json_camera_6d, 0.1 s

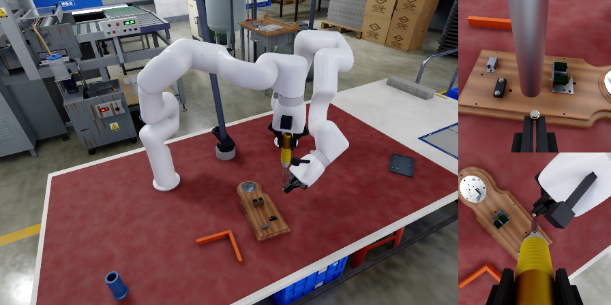R 196 -37 921, 6 80 59, 93 17 -32, 34. L 234 136 1068, -73 68 7, -42 -53 74, 2. Camera 858, -6 -80 -60
{"right": {"position": [0.196, -0.037, 0.921], "rotation": [0.358, -0.572, 0.738, 0.932, 0.170, -0.321], "gripper": 0.034}, "left": {"position": [0.234, 0.136, 1.068], "rotation": [-0.538, -0.511, -0.670, -0.418, -0.529, 0.739], "gripper": 0.002}}

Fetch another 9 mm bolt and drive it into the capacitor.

{"right": {"position": [0.197, -0.027, 0.931], "rotation": [0.358, -0.577, 0.734, 0.931, 0.168, -0.323], "gripper": 0.021}, "left": {"position": [0.234, 0.136, 1.068], "rotation": [-0.538, -0.511, -0.670, -0.418, -0.529, 0.739], "gripper": 0.000}}
